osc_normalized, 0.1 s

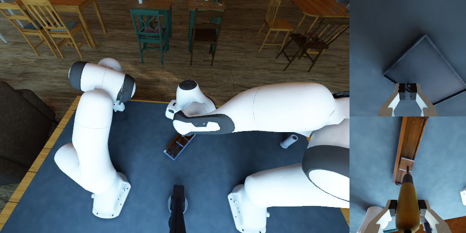R 348 -4 233, 0 0 -100, -33 -94 0, 34. L 565 527 28, 0 0 -100, -22 -98 0, 8. Camera -87 7 904, 58 5 -81, 9 -100 0

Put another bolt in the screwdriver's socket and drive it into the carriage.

[-0.005, -0.006, -0.003, 0.000, 0.000, 0.000, 1.00, 0.000, 0.000, 0.000, 0.000, 0.000, 0.000, 0.78]
